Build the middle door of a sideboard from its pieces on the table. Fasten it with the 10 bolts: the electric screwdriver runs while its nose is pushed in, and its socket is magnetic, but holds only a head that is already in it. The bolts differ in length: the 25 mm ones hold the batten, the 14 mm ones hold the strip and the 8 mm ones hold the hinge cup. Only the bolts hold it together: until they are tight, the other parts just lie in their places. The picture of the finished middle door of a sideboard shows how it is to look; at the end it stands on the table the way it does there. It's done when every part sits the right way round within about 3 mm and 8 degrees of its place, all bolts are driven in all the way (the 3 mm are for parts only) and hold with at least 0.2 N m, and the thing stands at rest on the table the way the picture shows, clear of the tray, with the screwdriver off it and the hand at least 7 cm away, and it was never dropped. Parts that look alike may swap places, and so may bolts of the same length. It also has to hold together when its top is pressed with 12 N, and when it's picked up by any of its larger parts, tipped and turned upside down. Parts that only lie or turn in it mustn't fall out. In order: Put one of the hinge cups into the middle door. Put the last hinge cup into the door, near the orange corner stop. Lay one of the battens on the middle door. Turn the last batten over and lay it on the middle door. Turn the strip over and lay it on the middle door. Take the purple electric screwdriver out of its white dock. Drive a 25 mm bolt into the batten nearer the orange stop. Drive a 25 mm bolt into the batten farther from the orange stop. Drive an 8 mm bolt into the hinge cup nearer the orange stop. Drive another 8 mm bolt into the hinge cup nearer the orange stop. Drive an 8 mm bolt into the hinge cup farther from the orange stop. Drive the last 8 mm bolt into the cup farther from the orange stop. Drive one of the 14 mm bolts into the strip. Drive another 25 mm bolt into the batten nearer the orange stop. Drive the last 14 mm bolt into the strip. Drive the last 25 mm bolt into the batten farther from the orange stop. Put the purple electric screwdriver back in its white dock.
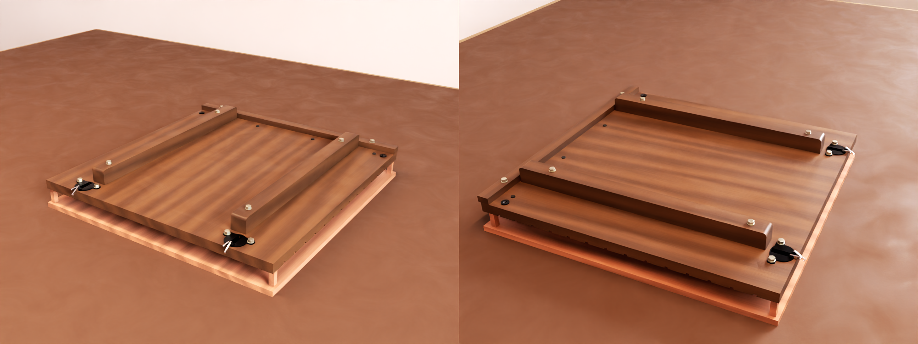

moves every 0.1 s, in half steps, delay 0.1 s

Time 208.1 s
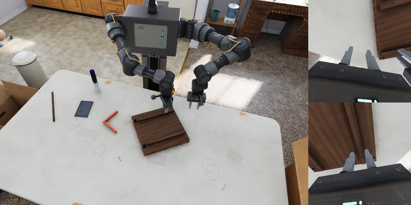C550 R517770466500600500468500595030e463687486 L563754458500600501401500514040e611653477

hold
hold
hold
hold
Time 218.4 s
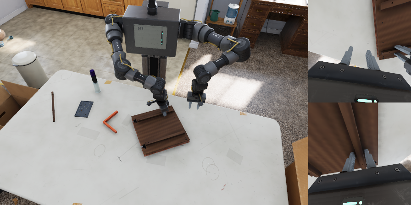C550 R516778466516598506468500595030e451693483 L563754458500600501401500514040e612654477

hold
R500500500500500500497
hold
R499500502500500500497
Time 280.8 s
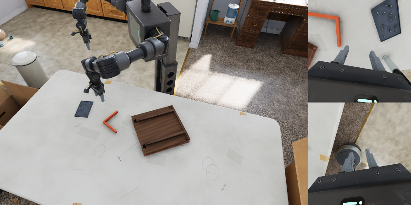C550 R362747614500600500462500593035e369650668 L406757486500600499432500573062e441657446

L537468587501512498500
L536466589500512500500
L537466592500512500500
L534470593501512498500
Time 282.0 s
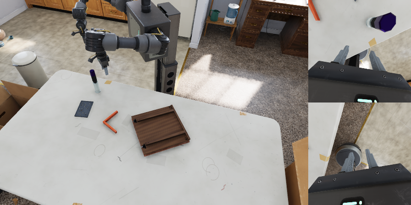C550 R362747614500600500462500593035e369651668 L408738532500600500453501588062e422643479

L425444496500512500500
L434452496500510500500
L448466498499508502500
L466480498
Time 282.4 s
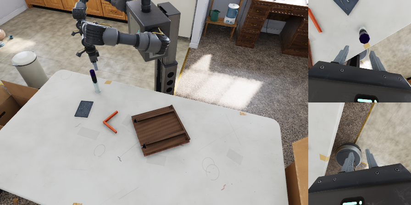C550 R362747614500600500462500593035e369650668 L393728531501600500460501592062e423635483

L481492498
hold
hold
hold
hold
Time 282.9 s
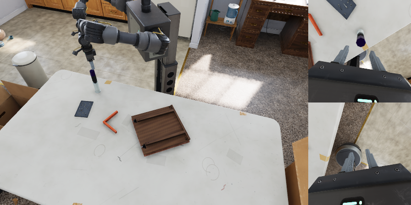C550 R362747614500600500462500593035e369650668 L390726531500600499461501592062e423634485

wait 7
L501500498500502500494
L498504499500504500500
L494512499500508500500
L488522497500512500500
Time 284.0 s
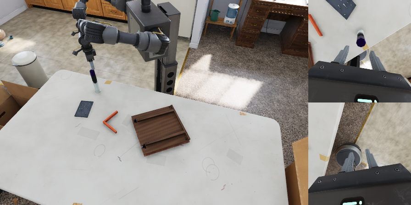C550 R362747614500600500462500593035e369650668 L389726531500600499462501593056e423634485

L486532498500516500500
L488544497500514500500
L493556497500508500500
L496566498500504500500
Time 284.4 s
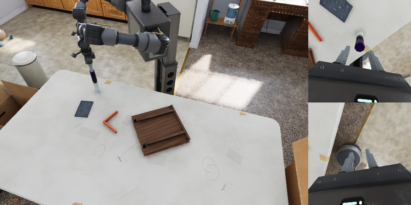C550 R362747614500600500462500593035e369650668 L387733530500600499472501596056e421638486

L497568501
L499566502
L500564500
L501552498
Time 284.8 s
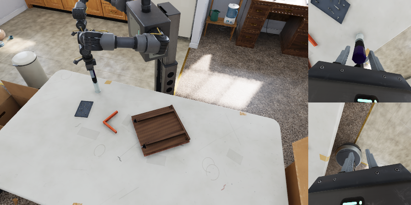C550 R362747614500600500462500593035e369650668 L386747530501600499473501596056e417648487

L501538498
L503522499e497510503
L502514501
L499508502
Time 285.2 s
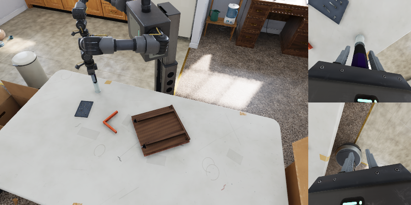C550 R362747614500600500462500593035e369650668 L386756530501600499473501596056e416655487

L500506500
hold
L501502498500500500460
L501500498500500500460
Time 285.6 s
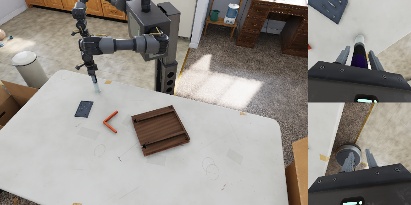C550 R362747614500600500462500593035e369650668 L386757530500600499473501596056e416655488

L500500500500500500460
L500500500500500500460
L500500500500500500465
hold
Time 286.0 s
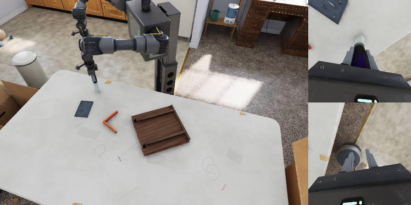C550 R362747614500600500462500593035e369650668 L386757530500600499473501596033e416655488

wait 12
L500498500
L500494500
L501482498
L501464498
L502446501
L501432503
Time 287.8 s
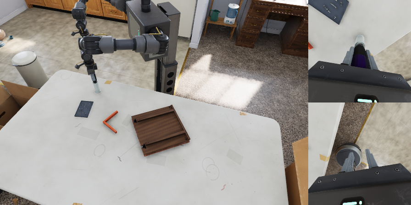C550 R361747614500600500462500593035e369650668 L386754530500600499473501596033e416653487

L502422501
L501416498
L501416498e523438497
L501418498
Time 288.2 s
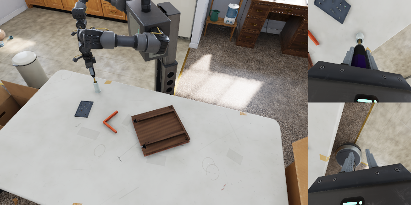C550 R362747614500600500462500593035e369650668 L386739530500600499473501596033e419642486

L502432501
L501450503
L500472500
hold
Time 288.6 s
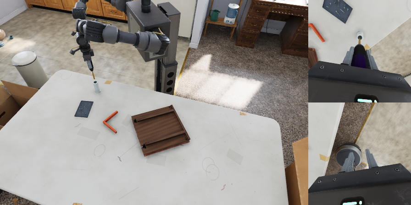C550 R362746614500600500462500593035e369651668 L387725530500600499473501596033e423633486

L500496500
hold
hold
hold
hold
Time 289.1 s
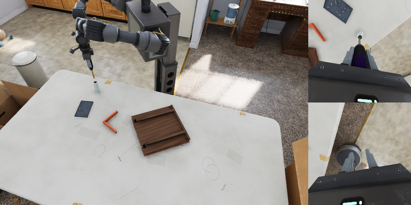C550 R362747614500600500462500593035e369651668 L387723530500600499473501596033e424632486

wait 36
L500496500
L500492500
L500490500
L502488501
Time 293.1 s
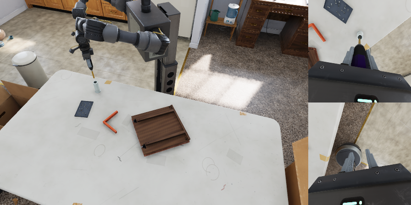C550 R362747614500600500462500593035e369651668 L386723530500600499473501596033e424632486

L502488501
L502488501
hold
hold
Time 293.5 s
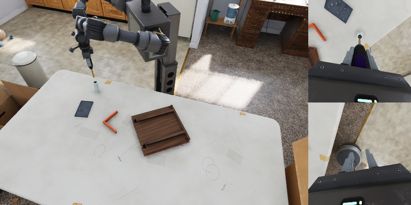C550 R362747614500600500462500593035e369651668 L386721530500600499473501596033e424630486

L501496498
hold
hold
hold
R500500496 L501498498 B500500506
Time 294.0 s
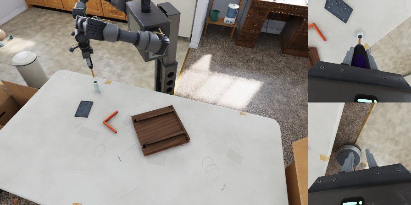C550 R362747614500600500462500593035e369651668 L386721530500600499473501596033e424630486

R498500486500498500500 L505498489500498500500 B500500516
R494498469500494500500 L512498473502494501500 B500500529
R493498453500490500500 L520498461502490501500 B500500541
R495498445502488501500 L524498456502488501500 B500500551
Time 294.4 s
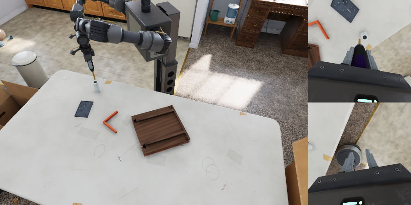C550 R359747602500600500454500589035e364650659 L391721521500600500465500594033e430630480

R498498446502490501500 L525498459500490500500 B500500560
R501498454500492500500 L526498468500492500500 B500500567
R501498463498492499500 L524496476500492500500e519492478 B500500574
R503498470500492500500 L521496483500494500500 B500500576
